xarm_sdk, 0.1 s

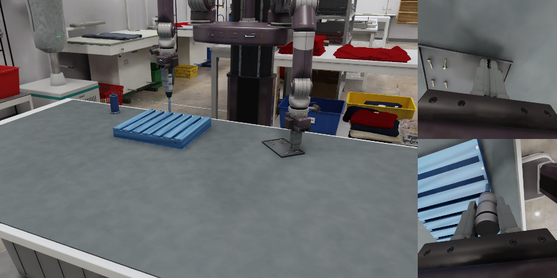R 306 -241 172, -1 -1 -100, -100 9 1, 33. L 422 341 15, 0 0 -100, 72 69 0, 4. Base. Camera 1628 515 532, -85 -36 -38, -39 92 0
right.set_servo_cartesian([305.6, -241.3, 172.0, 179.7, -0.7, -95.2])
right.set_gripper_position(299)
left.set_servo_cartesian([422.2, 341.0, 15.1, -180.0, -0.2, 133.7])
left.set_gripper_position(36)
base.move(0.0, 0.0, 0.0)

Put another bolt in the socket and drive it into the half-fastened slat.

right.set_servo_cartesian([305.6, -241.3, 170.3, 179.7, -0.5, -95.2])
right.set_gripper_position(0)
left.set_servo_cartesian([422.9, 341.3, 15.0, -180.0, -0.1, 133.7])
left.set_gripper_position(0)
